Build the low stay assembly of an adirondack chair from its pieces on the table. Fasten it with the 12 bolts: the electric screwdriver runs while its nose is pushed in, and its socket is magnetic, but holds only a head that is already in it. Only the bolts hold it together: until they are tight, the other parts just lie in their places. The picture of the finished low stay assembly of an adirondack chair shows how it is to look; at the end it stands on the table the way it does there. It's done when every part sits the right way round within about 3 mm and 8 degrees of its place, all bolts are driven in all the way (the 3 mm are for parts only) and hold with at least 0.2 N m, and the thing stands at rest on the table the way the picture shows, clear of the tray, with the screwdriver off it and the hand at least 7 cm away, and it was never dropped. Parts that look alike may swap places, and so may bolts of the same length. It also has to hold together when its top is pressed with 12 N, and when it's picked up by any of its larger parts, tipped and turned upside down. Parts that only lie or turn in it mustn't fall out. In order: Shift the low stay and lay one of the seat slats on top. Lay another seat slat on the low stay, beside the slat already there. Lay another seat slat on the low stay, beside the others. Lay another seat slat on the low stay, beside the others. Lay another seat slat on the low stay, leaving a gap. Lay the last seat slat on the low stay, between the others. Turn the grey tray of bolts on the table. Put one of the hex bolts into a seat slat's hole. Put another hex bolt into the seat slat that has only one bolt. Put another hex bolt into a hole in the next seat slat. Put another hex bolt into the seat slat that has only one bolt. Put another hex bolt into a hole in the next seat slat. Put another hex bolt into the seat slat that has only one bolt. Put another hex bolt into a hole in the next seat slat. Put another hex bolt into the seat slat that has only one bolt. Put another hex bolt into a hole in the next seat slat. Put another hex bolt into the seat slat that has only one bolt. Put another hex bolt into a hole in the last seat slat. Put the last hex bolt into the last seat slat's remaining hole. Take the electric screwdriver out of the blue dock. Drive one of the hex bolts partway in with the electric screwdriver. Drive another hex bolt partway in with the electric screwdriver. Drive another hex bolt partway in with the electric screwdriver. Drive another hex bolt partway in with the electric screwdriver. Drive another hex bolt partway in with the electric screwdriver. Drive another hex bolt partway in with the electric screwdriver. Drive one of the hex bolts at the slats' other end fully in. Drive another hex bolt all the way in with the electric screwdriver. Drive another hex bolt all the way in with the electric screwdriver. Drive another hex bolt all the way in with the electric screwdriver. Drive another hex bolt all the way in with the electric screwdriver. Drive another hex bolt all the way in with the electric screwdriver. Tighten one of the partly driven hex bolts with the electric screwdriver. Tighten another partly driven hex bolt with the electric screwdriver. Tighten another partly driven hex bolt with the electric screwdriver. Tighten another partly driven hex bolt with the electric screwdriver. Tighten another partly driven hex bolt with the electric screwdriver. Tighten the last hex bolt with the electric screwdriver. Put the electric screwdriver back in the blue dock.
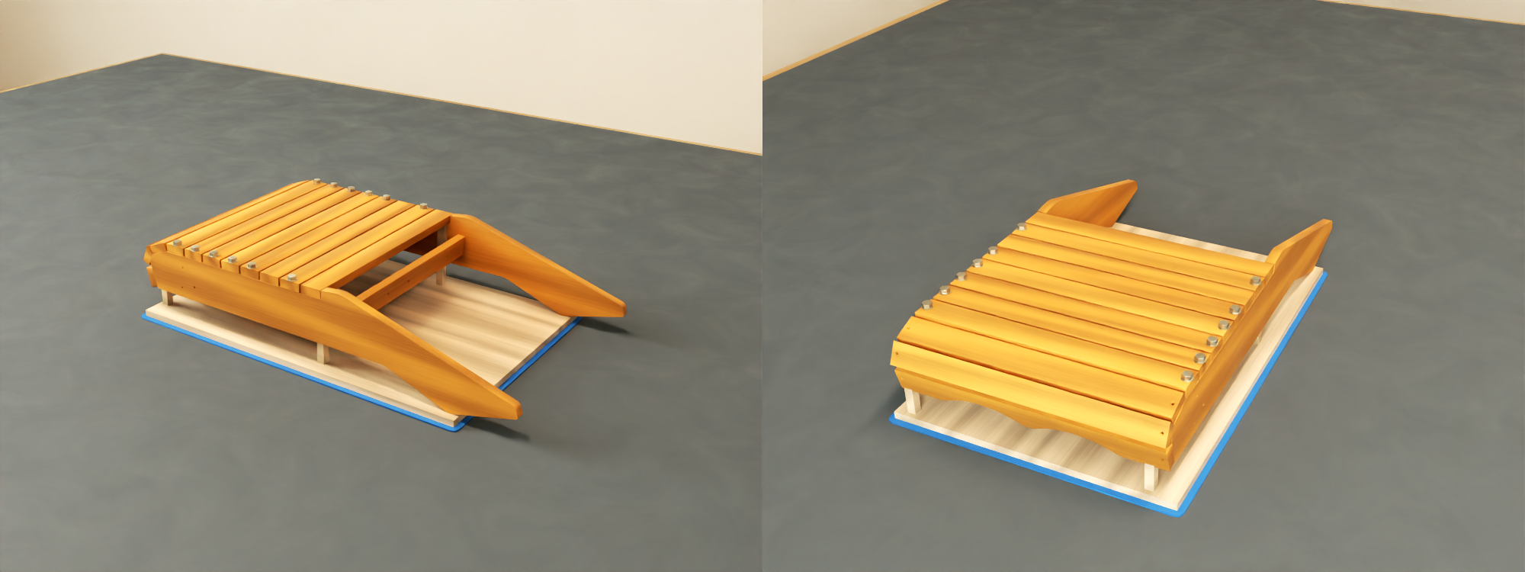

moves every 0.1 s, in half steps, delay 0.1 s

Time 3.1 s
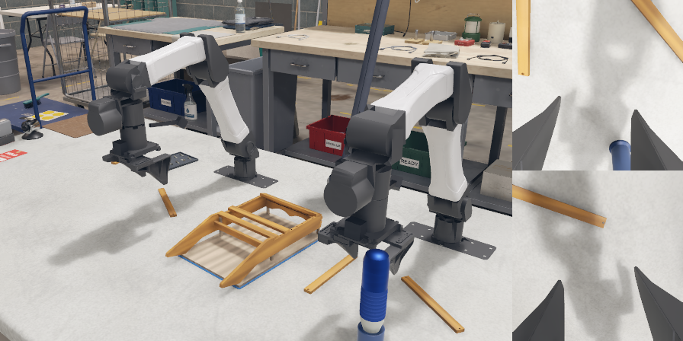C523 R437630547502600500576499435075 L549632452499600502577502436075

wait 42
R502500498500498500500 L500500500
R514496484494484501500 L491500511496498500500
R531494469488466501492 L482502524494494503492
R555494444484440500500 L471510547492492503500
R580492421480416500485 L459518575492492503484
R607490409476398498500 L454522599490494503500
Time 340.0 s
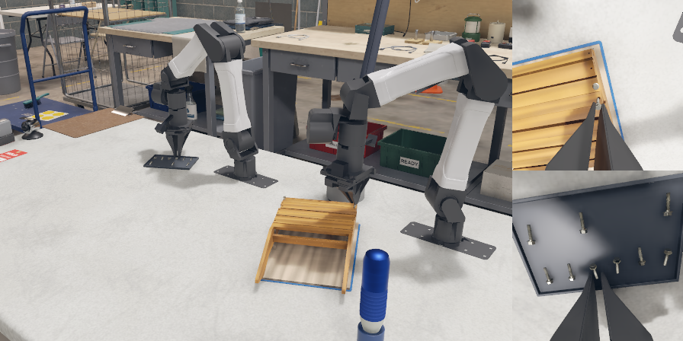C523 R435654651500600501401499516009 L552635523495600500577504437006

L495494490500488504500
hold
hold
hold
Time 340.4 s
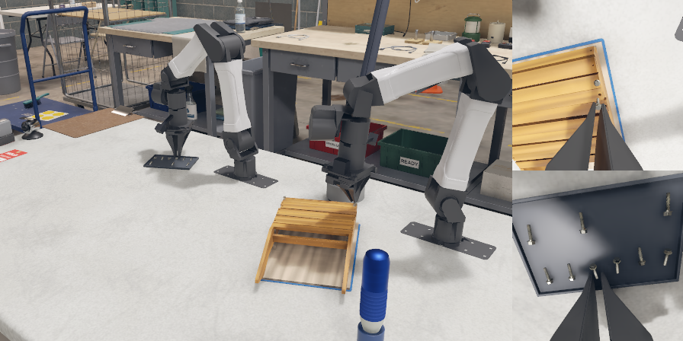C523 R435654651500600501401499516009 L552635523493600500579506439006

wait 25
L498496502500502502500
L501498506500510502500
L501498508500512502500
L501498506500512500500
L501504506500510496500
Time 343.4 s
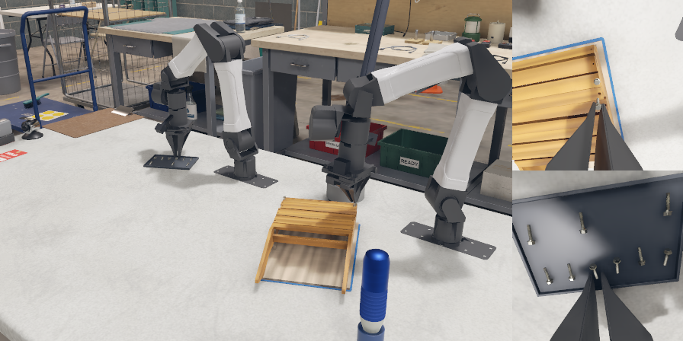C523 R435654651500600501401499516009 L552635523493600500578506437006

L502512504499508492500
L502518502501506490500
L502520502501506488500
L502516500501504490500
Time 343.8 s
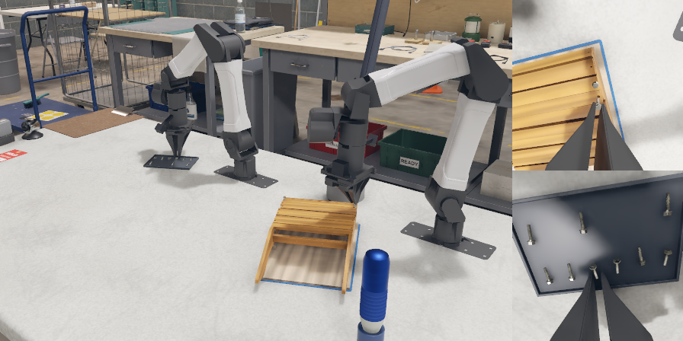C523 R435654651500600501401499516009 L552636523497600500577503436006

L500512502
hold
hold
L500504502500504498500
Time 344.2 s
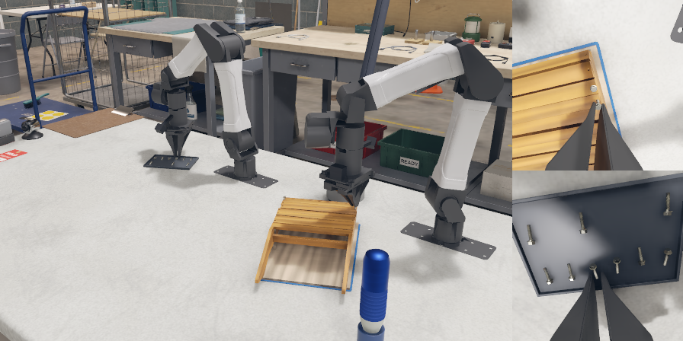C523 R435654651500600501401499516009 L553637523499600500577501436006

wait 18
L498502500500500498500
L496500496500492500500
L493502495500488500500
L495510494499488494500
L496514496499490492500
L498516496
L495514494
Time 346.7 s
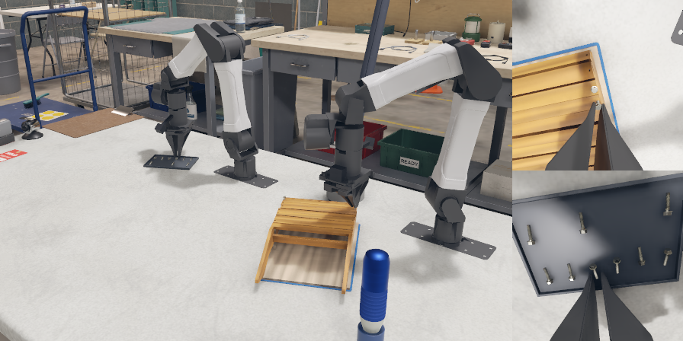C523 R435654651500600501401499516009 L553638523501600500579499438006

L493510491498490498500
L491512489496488498500
L489512487496486500500
L486512485494486501500
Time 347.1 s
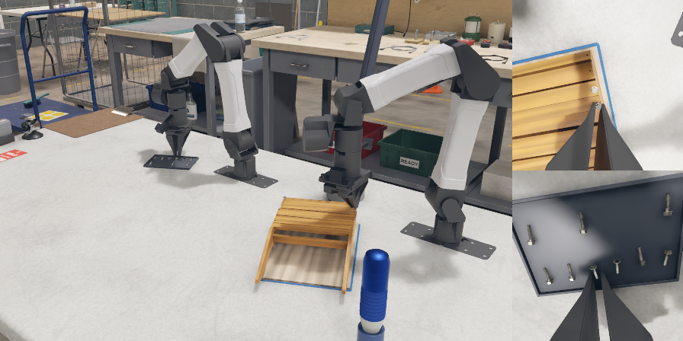C523 R435654651500600501401499516009 L552639523501600500580499440006

L484512484494486503500
L484512484
L482512482492488503500
L485512487494494503500
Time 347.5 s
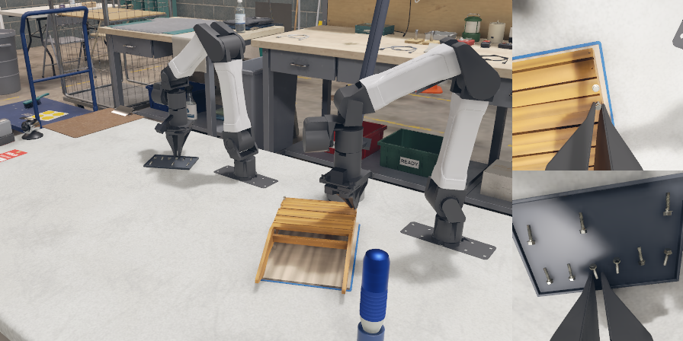C523 R435654651500600501401499516009 L552639522502600500582499443006

L496510496498504498500
L502508504500510498500
hold
hold
L502508502
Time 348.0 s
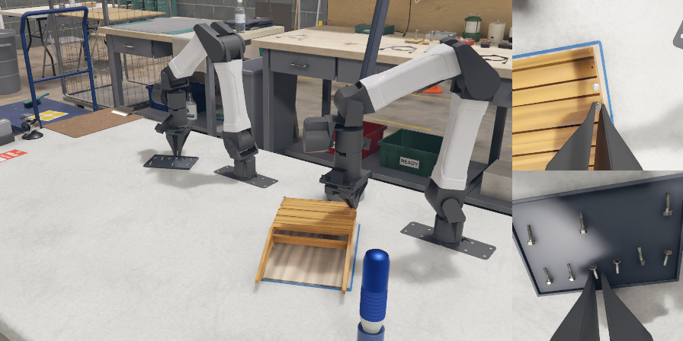C523 R435654651500600501401499516009 L552639523502600500581499442006

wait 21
L498500500498502502500
L496488498499500508500
L496484498499498510500
hold
L498486500499504508500
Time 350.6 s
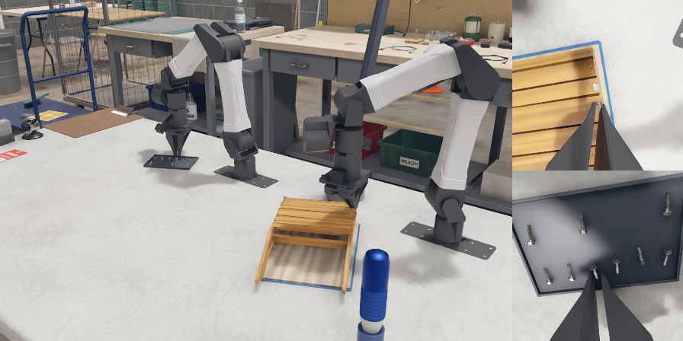C523 R435654651500600501401499516009 L552638523501600501581500442006

L500490502501512506500
L502494504500514504500
L503496506
L503504506500510498500
